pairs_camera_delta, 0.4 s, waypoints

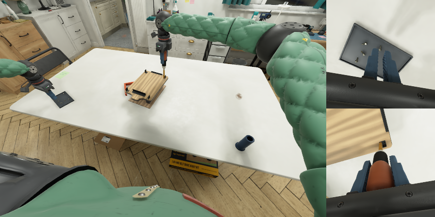R 5 -314 768, 1 66 75, 49 -66 57, 34. L -731 -76 785, -1 65 76, -93 -29 24, 11. Camera 604, 0 -65 -76

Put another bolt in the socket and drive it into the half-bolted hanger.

R: position x=-1 y=-1 z=-1 rotation rx=+0.5 ry=-0.1 rz=+0.0 grip=-34 | L: position x=+0 y=+5 z=+6
